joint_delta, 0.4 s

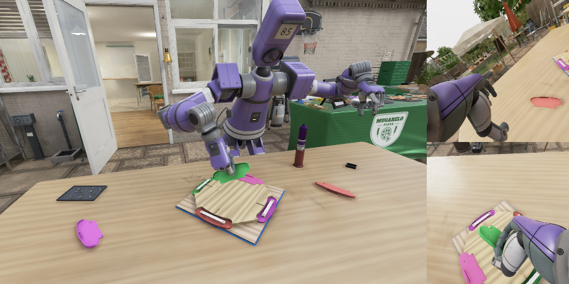R joints 64 65 -27 106 86 -85 55, 454 -267 128, -40 55 -73, 81 -17 -57, 0, tips 18 38 106, 20 51 106, 7 45 63, -10 43 56. L joints 7 74 47 135 80 -67 17, 429 303 272, 24 -9 -97, -91 32 -25, 41, tips 15 -8 118, 15 -86 119, 6 -43 74, -10 -40 66. Torso joints 369. Base. Camera 1043 -462 464, -91 19 -36, 22 98 -3

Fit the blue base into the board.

R550429472371565402615500t502514492i503486488r500500500 L500500500501499500502499t500500500i500500500m500499499r500500500 B500500500
